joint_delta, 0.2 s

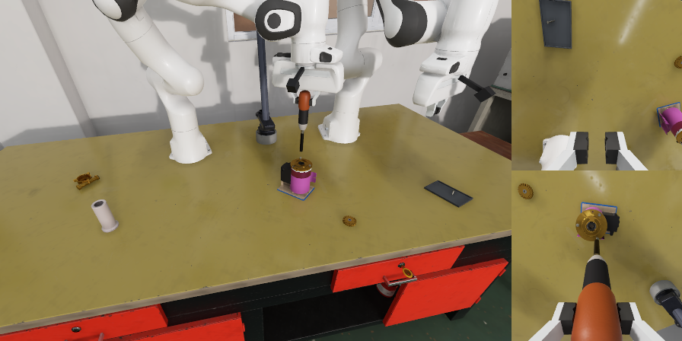R joints -45 30 104 126 -33 65 -64, 379 38 315, 1 0 -100, -65 -76 -1, 34. L joints -15 -17 13 143 5 54 -163, 497 373 292, 1 0 -100, 38 -92 0, 14. Camera 1067 -222 563, -82 12 -56, 18 98 -4

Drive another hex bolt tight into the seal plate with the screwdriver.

R503501496501501498499494
